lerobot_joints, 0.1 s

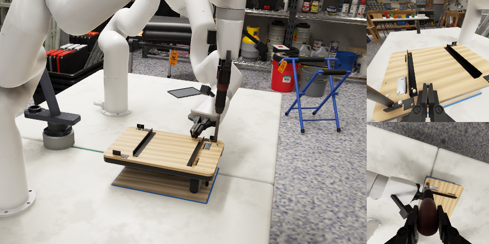R joints 14 27 34 72 -16 87 30, 527 22 308, -1 -3 -100, 27 -96 3, 34. L joints 142 -39 -123 125 50 47 -132, 462 30 119, -24 -88 -41, -96 27 0, 2. Camera 670 -1010 610, -22 89 -40, 96 26 5
{"right_j1.pos": 13.6, "right_j2.pos": 27.0, "right_j3.pos": 34.1, "right_j4.pos": 71.9, "right_j5.pos": -15.8, "right_j6.pos": 86.9, "right_j7.pos": 30.4, "right_grip.pos": 38, "left_j1.pos": 141.7, "left_j2.pos": -38.8, "left_j3.pos": -122.8, "left_j4.pos": 124.9, "left_j5.pos": 49.6, "left_j6.pos": 47.3, "left_j7.pos": -132.0, "left_grip.pos": 2}

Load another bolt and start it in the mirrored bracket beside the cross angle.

{"right_j1.pos": 12.8, "right_j2.pos": 26.4, "right_j3.pos": 34.1, "right_j4.pos": 75.3, "right_j5.pos": -15.2, "right_j6.pos": 84.1, "right_j7.pos": 31.0, "right_grip.pos": 0, "left_j1.pos": 141.3, "left_j2.pos": -38.2, "left_j3.pos": -122.1, "left_j4.pos": 125.0, "left_j5.pos": 49.8, "left_j6.pos": 47.4, "left_j7.pos": -131.5, "left_grip.pos": 0}
